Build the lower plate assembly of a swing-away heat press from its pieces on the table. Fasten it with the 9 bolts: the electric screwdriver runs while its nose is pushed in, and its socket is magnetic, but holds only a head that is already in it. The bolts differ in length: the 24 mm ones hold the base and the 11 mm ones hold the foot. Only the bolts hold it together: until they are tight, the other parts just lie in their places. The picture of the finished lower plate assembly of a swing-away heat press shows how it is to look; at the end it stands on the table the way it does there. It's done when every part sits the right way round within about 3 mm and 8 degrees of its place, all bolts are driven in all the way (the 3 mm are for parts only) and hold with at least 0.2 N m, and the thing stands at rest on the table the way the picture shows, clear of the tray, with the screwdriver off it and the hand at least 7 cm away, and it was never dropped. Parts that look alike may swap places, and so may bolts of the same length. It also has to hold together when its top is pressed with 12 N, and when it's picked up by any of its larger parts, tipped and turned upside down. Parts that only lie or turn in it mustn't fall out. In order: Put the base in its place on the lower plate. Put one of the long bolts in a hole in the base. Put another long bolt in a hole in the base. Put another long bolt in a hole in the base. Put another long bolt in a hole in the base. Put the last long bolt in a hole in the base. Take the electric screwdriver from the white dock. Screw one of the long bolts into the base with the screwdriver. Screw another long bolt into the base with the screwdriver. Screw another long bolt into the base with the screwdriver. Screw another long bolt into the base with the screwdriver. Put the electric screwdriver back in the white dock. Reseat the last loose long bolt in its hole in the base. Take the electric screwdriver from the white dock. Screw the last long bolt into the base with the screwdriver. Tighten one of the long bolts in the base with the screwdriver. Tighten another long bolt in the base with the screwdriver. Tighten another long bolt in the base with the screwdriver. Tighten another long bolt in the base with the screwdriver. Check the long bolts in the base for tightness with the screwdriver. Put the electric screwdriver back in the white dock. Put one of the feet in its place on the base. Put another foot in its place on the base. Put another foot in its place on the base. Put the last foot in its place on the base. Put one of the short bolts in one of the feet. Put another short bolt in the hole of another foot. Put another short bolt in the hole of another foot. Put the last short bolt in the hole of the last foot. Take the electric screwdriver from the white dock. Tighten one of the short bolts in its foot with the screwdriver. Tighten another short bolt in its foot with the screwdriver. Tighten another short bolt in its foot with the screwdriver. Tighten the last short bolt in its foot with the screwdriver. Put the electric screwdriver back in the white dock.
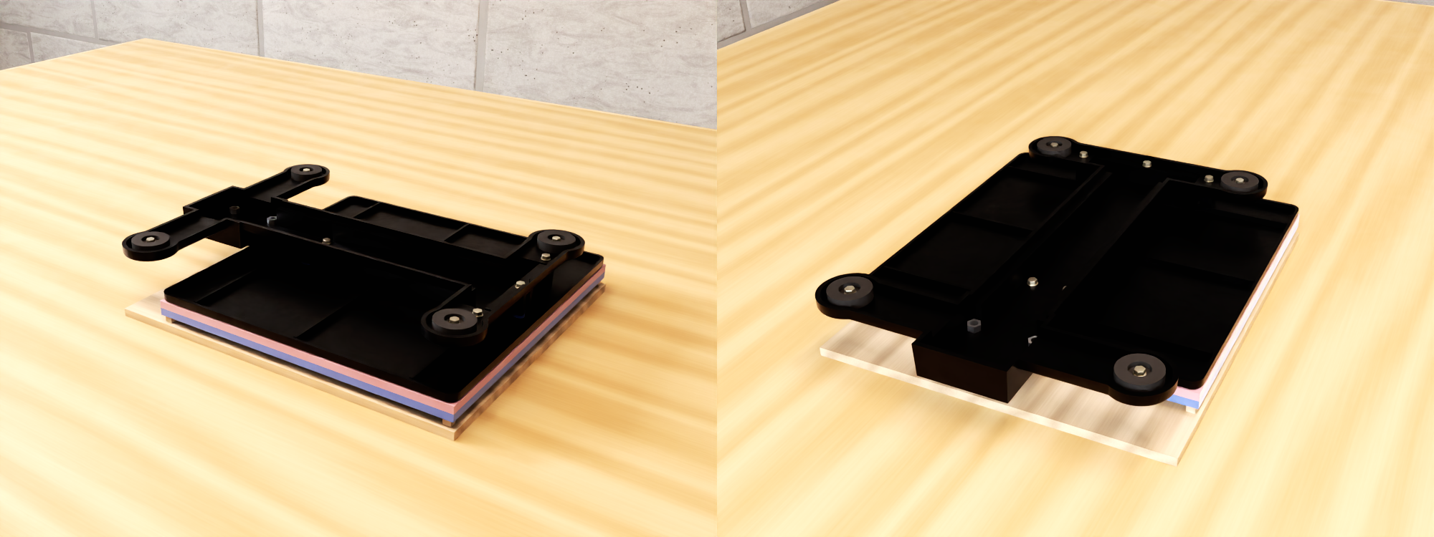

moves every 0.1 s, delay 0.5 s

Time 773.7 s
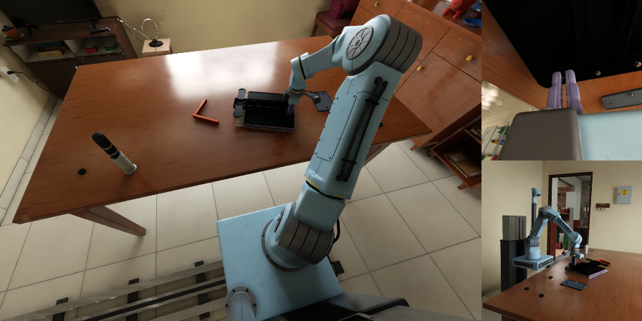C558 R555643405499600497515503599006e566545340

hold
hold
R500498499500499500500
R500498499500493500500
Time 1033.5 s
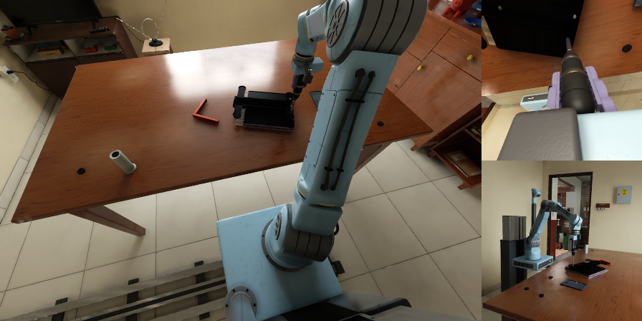C558 R553610404500600501597500523033e547530327

hold
hold
R501500500
R501499500
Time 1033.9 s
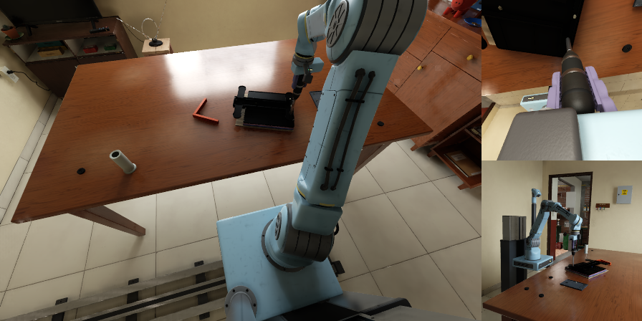C558 R553610404500600501597500523033e547530327

R501497500
R500497500
R500496500
R500495500
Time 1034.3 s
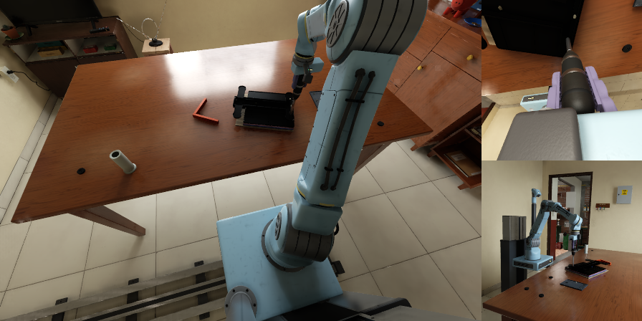C558 R553610404500600501597500523033e547530327

hold
R500498500
hold
hold
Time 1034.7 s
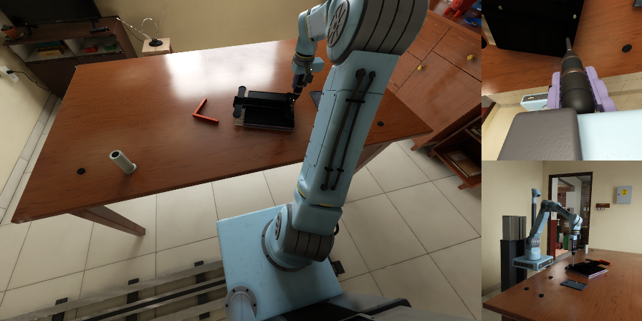C558 R553609404500600501597500523033e547530327

hold
hold
hold
hold
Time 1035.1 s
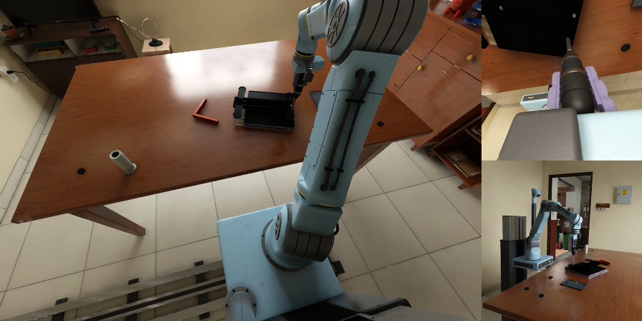C558 R553608404500600501597500523033e547530327

hold
hold
hold
hold
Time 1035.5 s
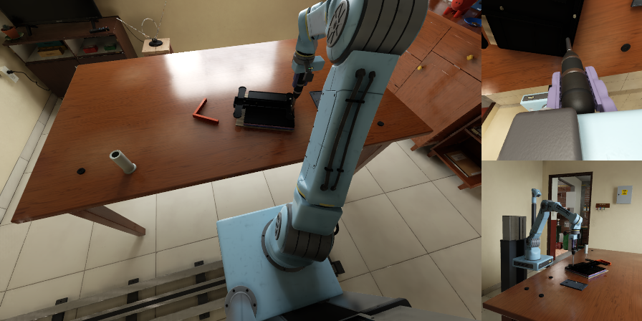C558 R553608404500600501597500523033e547530327

hold
hold
hold
hold
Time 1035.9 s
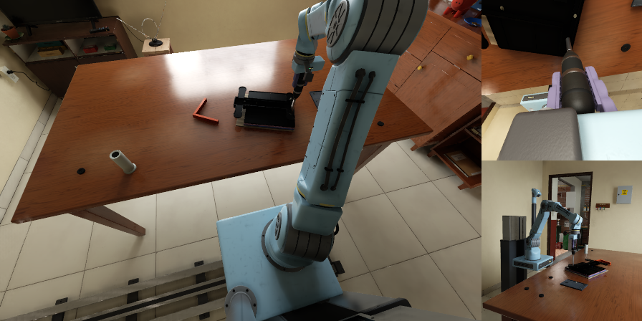C558 R553608404500600501597500523033e547530327

hold
hold
hold
hold
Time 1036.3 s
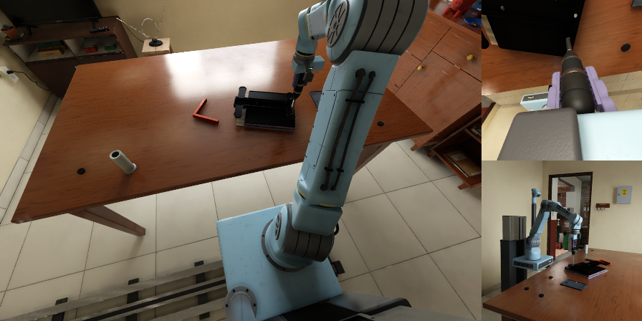C558 R553608404500600501597500523033e547530327

hold
hold
hold
hold
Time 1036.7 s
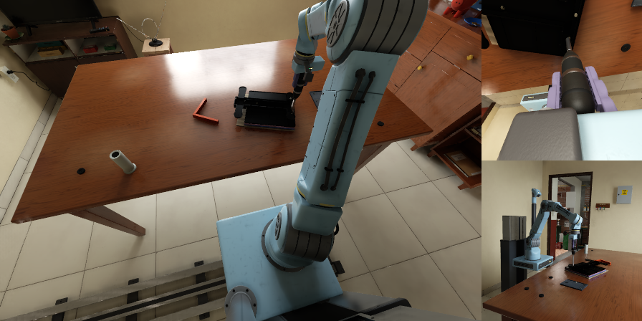C558 R553608404500600501597500523033e547530327

hold
hold
hold
hold
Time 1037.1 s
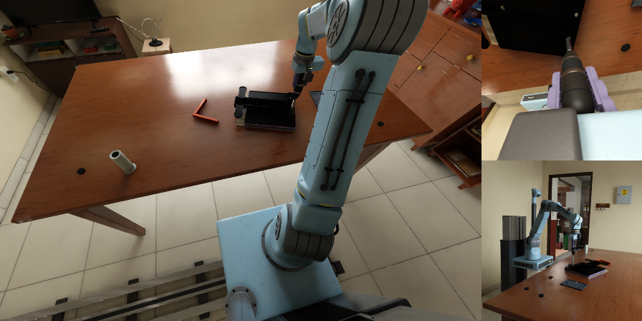C558 R553608404500600501597500523033e547530327

hold
hold
hold
hold
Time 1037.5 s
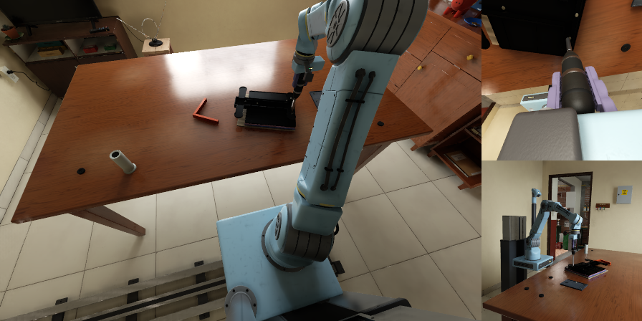C558 R553608404500600501597500523033e547530327

hold
hold
hold
hold
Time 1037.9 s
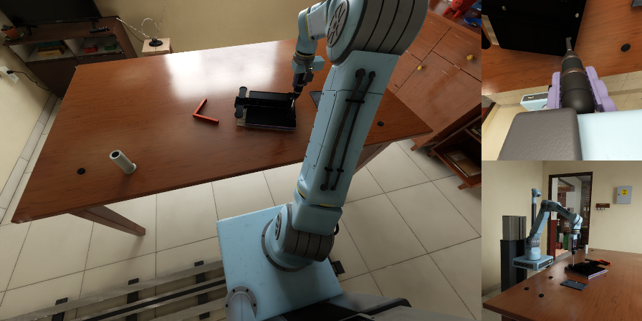C558 R553608404500600501597500523033e547530327

hold
hold
hold
hold
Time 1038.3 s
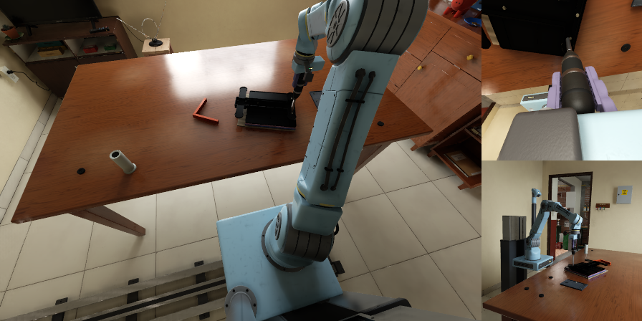C558 R553608404500600501597500523033e547530327

hold
hold
hold
hold
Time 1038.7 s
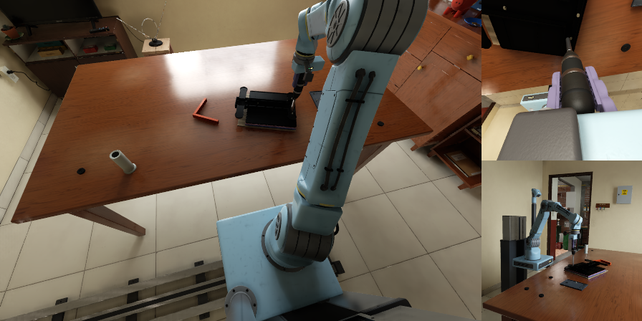C558 R553608404500600501597500523033e547530327

hold
hold
hold
hold
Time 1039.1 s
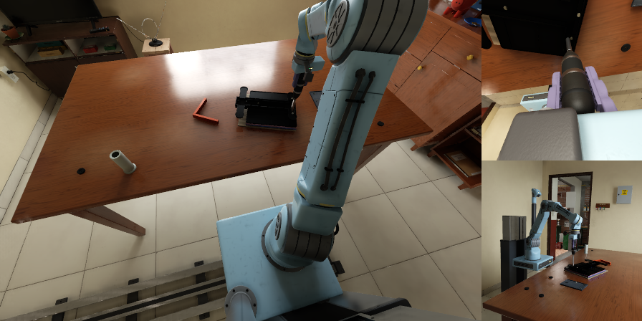C558 R553608404500600501597500523033e547530327

hold
hold
hold
hold
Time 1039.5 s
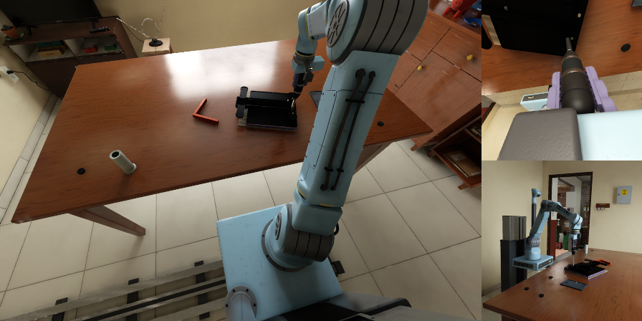C558 R553608404500600501597500523033e547530327

hold
hold
hold
hold
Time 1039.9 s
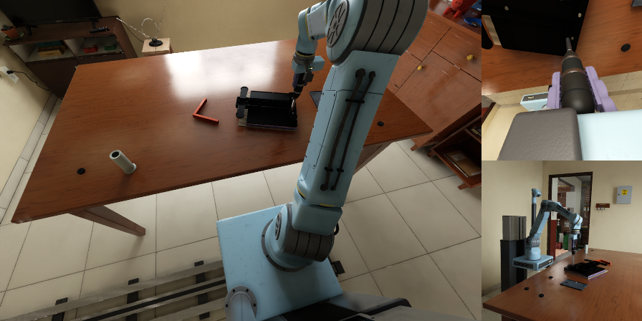C558 R553608404500600501597500523033e547530327

hold
hold
hold
hold
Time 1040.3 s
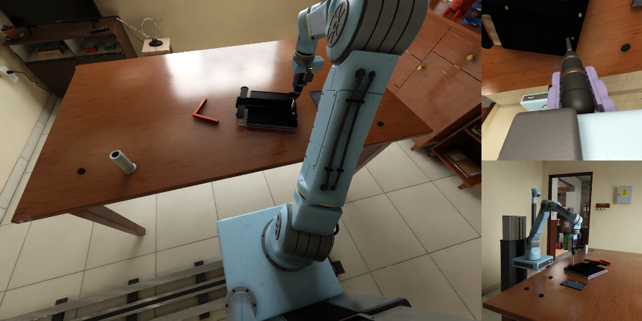C558 R553608404500600501597500523033e547530327

hold
R500497500
R500492500
R500488500
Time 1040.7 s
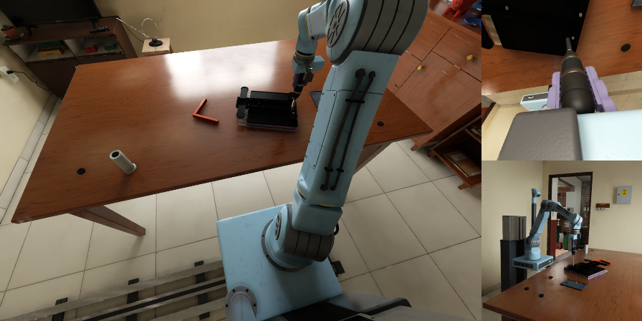C558 R553608404500600501597500523033e547530327

R500487500
R500489500
R500493500
hold
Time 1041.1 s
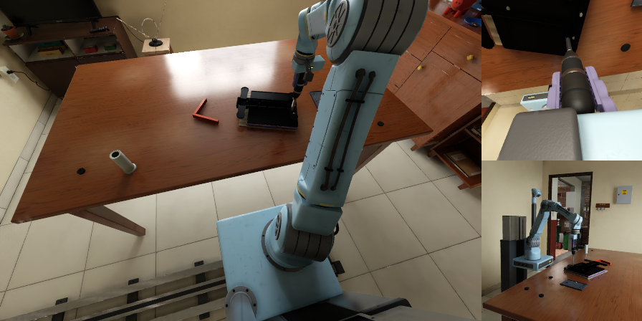C558 R553607404500600501597500523033e547530326

hold
hold
hold
hold
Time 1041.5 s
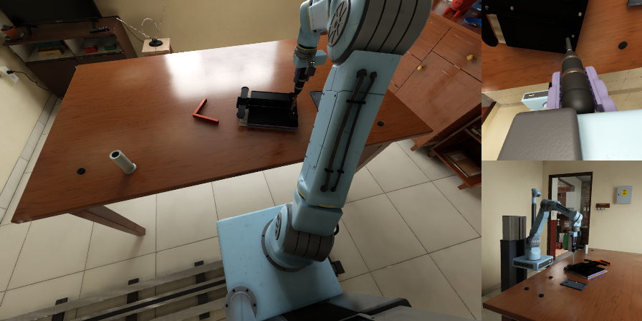C558 R553603404500600501597500523033e547529325

hold
hold
hold
hold
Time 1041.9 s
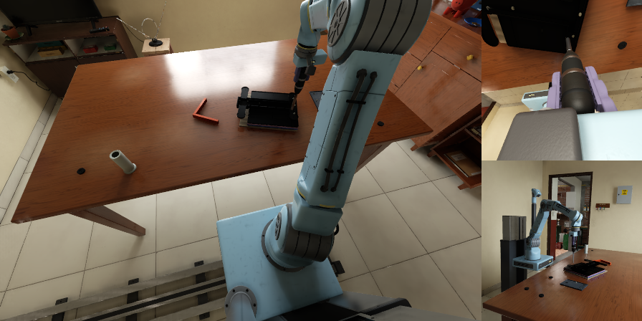C558 R553603404500600501597500523033e547529325

hold
hold
hold
hold
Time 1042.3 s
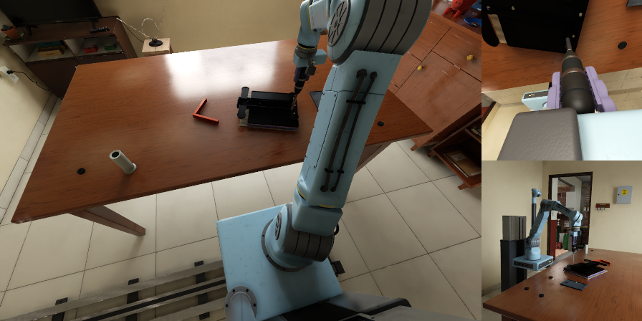C558 R553603404500600501597500523033e547529325

hold
hold
hold
hold
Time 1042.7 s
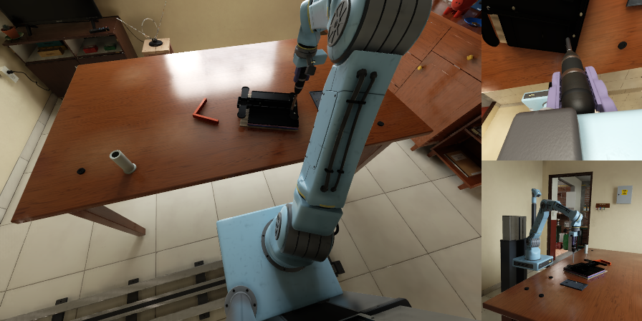C558 R553603404500600501597500523033e547529325

hold
hold
hold
hold
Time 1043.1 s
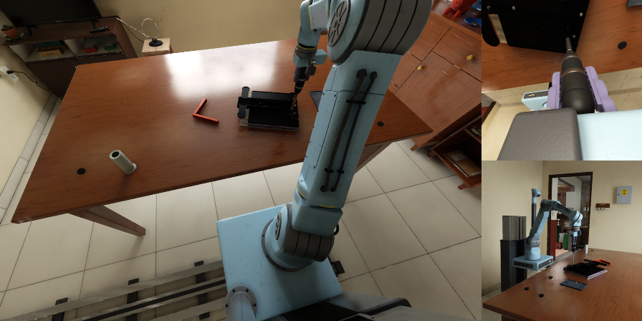C558 R553603404500600501597500523033e547529325

hold
hold
hold
hold
